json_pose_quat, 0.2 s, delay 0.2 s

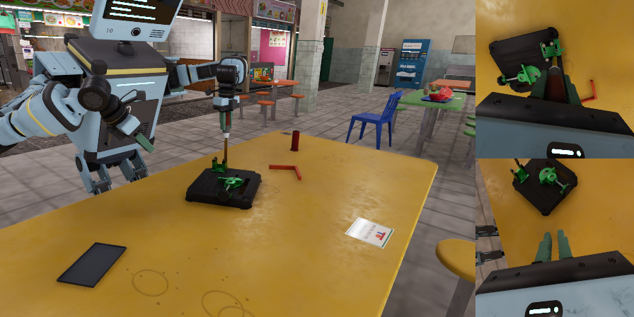R 512 -207 252, 10 60 -80, 98 -17 0, 14. L 457 210 231, -1 0 -100, -1 100 0, 30. Base. Camera 1229 -688 529, -58 74 -35, 78 63 3
{"right": {"position": [0.512, -0.207, 0.252], "rotation": [0.206, -0.726, -0.609, -0.244], "gripper": 0.014}, "left": {"position": [0.457, 0.210, 0.231], "rotation": [0.004, 0.003, -1.000, -0.001], "gripper": 0.030}, "base": [0.000, 0.000, 0.000]}

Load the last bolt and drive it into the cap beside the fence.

{"right": {"rotation": [0.206, -0.726, -0.609, -0.245]}, "left": {"position": [0.457, 0.210, 0.234], "rotation": [0.004, 0.002, -1.000, 0.001], "gripper": 0.001}}
